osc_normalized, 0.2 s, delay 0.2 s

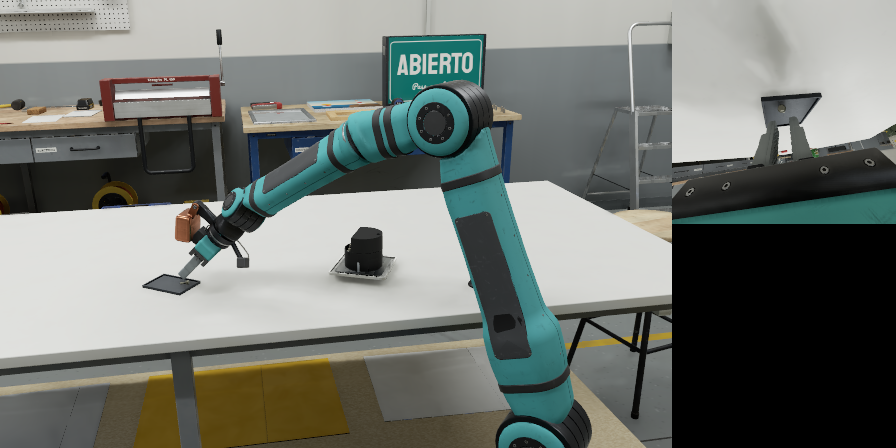R 603 651 39, 25 66 -71, -94 35 -1, 17. Camera -814 509 607, 94 -15 -32, -16 -99 -2

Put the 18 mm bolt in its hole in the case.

[0.000, 0.004, -0.048, 0.008, 0.006, -0.001, 0.70]
